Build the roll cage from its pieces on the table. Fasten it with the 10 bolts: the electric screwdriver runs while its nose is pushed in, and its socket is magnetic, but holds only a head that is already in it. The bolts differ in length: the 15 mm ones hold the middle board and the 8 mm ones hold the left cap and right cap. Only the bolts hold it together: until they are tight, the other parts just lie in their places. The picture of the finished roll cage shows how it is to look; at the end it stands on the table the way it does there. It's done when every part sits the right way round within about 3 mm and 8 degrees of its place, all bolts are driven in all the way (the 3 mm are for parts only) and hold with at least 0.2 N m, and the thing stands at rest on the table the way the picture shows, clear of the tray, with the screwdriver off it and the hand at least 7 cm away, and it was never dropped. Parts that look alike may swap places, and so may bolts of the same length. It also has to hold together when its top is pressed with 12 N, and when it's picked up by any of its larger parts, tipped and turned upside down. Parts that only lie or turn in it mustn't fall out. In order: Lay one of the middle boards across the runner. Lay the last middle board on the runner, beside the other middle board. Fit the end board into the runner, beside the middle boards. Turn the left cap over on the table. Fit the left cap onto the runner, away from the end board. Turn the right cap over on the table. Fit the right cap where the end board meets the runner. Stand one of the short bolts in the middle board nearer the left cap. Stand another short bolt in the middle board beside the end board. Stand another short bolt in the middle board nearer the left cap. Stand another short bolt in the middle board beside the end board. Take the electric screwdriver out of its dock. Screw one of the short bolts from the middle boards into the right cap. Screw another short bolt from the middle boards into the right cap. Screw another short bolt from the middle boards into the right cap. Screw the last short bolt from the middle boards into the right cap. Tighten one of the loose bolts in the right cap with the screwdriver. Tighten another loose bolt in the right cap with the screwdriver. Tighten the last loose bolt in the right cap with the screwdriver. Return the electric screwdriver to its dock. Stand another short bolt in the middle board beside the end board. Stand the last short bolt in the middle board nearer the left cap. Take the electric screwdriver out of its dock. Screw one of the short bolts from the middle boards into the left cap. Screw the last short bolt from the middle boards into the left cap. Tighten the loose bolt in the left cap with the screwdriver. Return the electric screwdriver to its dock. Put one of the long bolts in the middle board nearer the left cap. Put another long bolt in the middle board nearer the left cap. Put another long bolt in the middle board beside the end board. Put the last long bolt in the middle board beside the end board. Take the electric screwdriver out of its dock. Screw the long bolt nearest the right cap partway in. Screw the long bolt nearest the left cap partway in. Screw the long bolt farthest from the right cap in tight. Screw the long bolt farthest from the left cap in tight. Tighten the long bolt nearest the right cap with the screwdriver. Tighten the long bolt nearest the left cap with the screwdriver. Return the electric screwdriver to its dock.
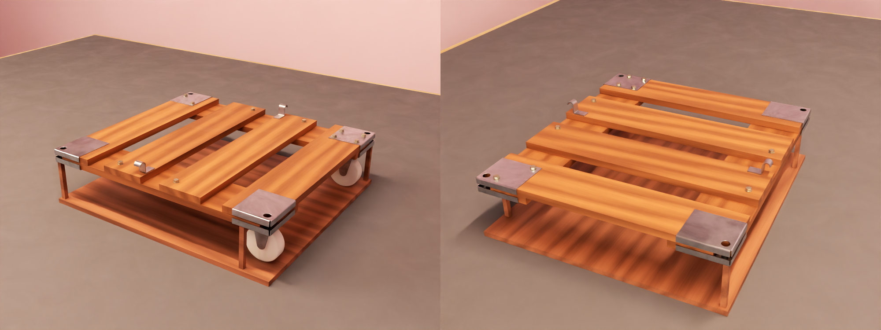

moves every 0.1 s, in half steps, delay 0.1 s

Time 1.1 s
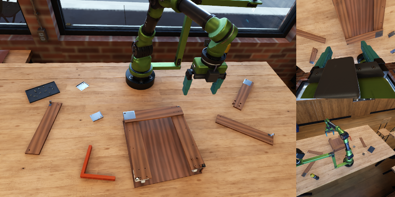C548 R553619369500600501401500488094e516568437

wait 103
R508506500500496500500
R518516502500492500500
R532530503500488500500
R544542504500482500478
R556552507500476500500
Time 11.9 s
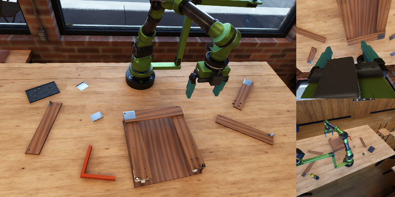C548 R558624369500600501402500481094e517568436

R564558508500472500500
R567562511500472500500
R569562512500472500500
R571562514500472500500
R569562514498472500500
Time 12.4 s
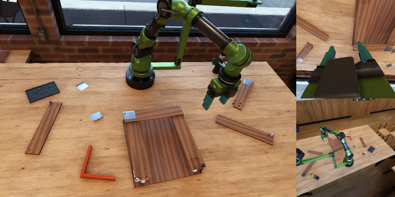C548 R576640372499600501410500457072e524572430

R570562516498472498500
R570562516500472498500
R570560516500472500500
R570560518500472500500
R569560522500472500500
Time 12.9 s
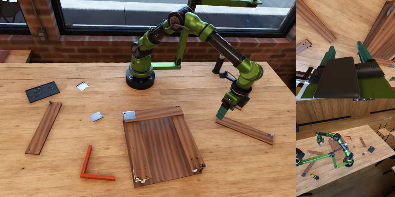C548 R595657376499600501424500435072e535580424

R569562522498472498500
R569562522498472498500
R568562524500472500500
R566562525500472500500
R560562524498474500500
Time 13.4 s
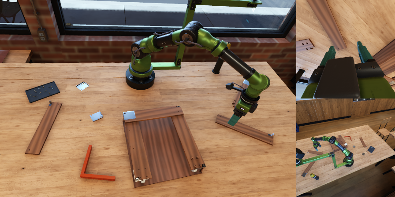C548 R613674383499600501444500417072e548593420

R548558521498480498500
R537552519500484498500
R524534512500490500500
R511516505500496500500
R502506500
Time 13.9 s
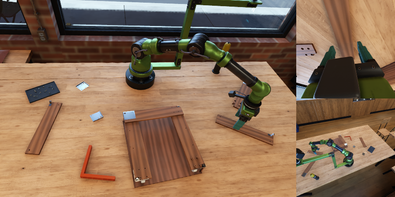C548 R623686387499600500458500409072e558604420

hold
hold
hold
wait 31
R502506500
R502516500
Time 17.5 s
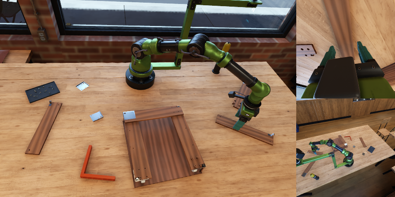C548 R624687387499600500458500409072e558605420

R502524500
R502524500
R502518500
R500512500
R500510500
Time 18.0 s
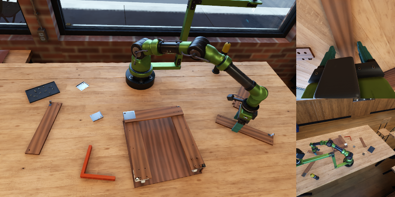C548 R624692387499600500458500409072e559607419

R500510498
R500508498
hold
hold
R500500500500500500474
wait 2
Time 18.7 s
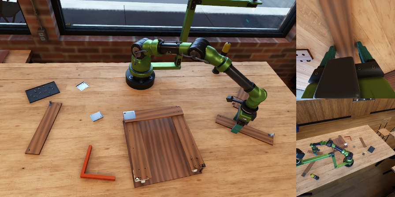C548 R624694387499600500458500409072e559608419

hold
hold
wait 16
R500496500
R497484497
R491468494500498500500
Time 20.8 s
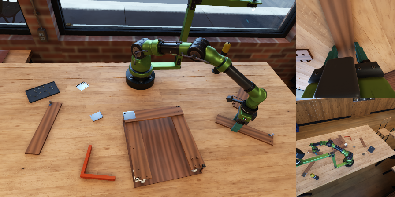C548 R624694387499600500458500409055e559608419

R477448484500496500500
R462434477500492500500
R446426465500490500500
R434426456500488500500
R425438450500486500500
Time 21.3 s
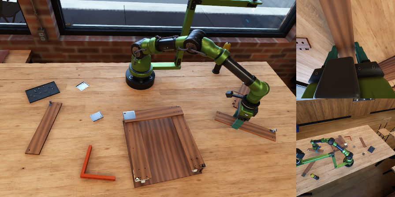C548 R616679382500600500463500407055e552598418

R421454451500486500500
R420470455502486500500
R422482457502484500500
R421488459500484502500
R419488459500486502500
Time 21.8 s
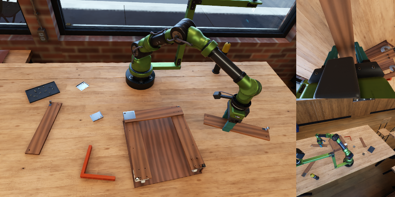C548 R595668369500600501476501403055e537588415

R417488458500486500500
R417486460500486500500
R418486465500486500500
R417488467500486502500
R417488469500486502500
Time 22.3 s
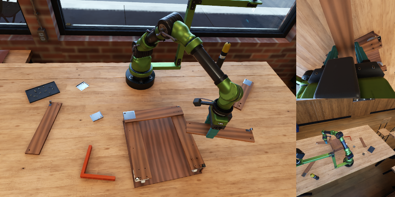C548 R573665359500600501490501401055e524583414

R417488469500484500500
R416488471500484500500
R416490473500486500500
R418490475500486500500
R417490477500486500500
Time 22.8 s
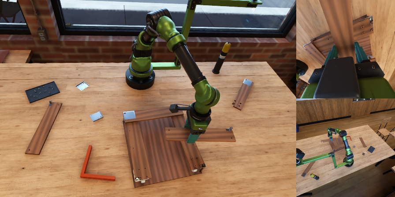C548 R550662351500600500504500400055e513579414

R417500479500486502500
R418514481500486502500
R424528485500486500500
R433536487500488500500
R445536488500490500500
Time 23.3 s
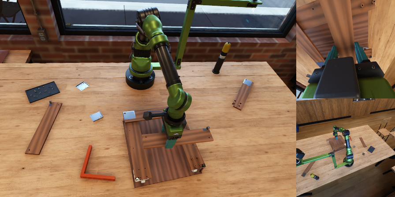C548 R528664345500600500518500402055e504579414

R461530491500494500500
R479522495500496500500
R492516498
hold
hold
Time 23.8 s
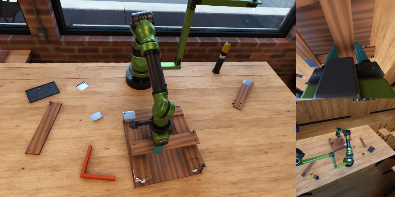C548 R519671343500600500523501403055e501581411

hold
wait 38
R500502500
R500508502
R498514502
R498516500
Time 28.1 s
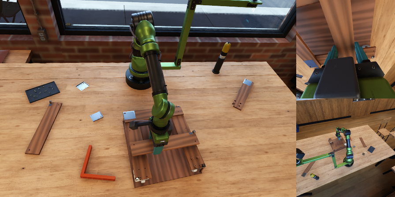C548 R519672343500600500523500403055e500581411

R498514500
R500512500
R500510500
R500508500
R500506500
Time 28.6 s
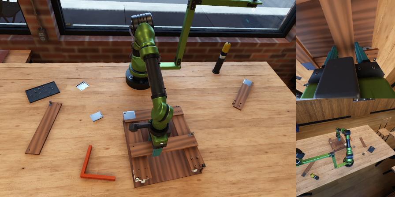C548 R519676343500600500523501403055e500583410

R498504500
R498504500
hold
hold
R500500500500500498500
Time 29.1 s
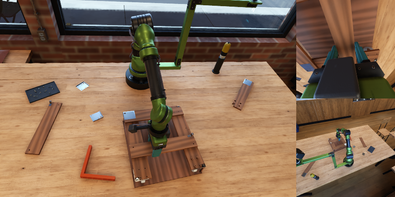C548 R519677343500600500523500403055e500583409

hold
hold
R500502500500500500500
hold
R500500500
R500500500500500498514
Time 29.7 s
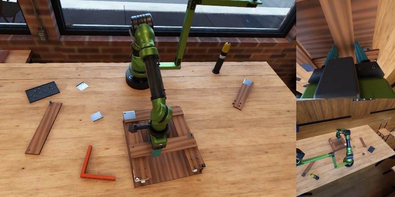C548 R518677343500600500523500403055e500583409

R500500500500500498509
R500502500500500500500
hold
hold
hold
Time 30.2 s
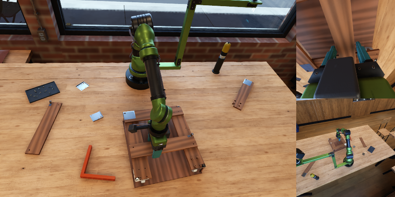C548 R518677343500600500523500403064e500583409

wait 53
R500496500
R498486500500502500500
R492472500500504500500
R473460502500512500500
R454454504500520500500
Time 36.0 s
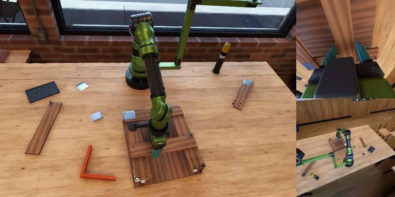C548 R518674343500600500522500402064e500582410

R439460505500526500500
R426474508500532500508
R415492511500536500500
R409502512500536500500
R409510514502536500500
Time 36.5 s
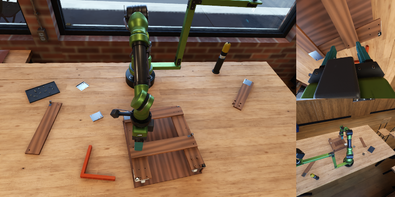C548 R500666345500600499496499400064e495577416

R408512516500538500500
R410512518500538500500
R411510523500538500500
R412510525500538500500
R410510525500538500500
